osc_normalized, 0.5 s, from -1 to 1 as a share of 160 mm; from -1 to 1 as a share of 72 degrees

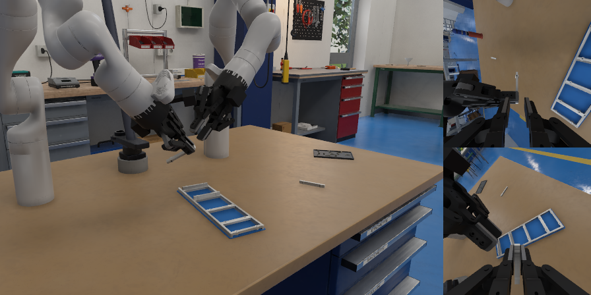R 447 -108 199, 0 71 -71, 73 -48 -48, 9. L 434 -50 226, 0 -71 -71, 0 71 -71, 24. Camera 1093 -584 408, -71 65 -26, 67 74 1

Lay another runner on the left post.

[0.048, -0.059, -0.066, -0.007, 0.336, -0.335, 1.00, -0.037, -0.117, -0.119, 0.000, 0.000, 0.000, 0.44]
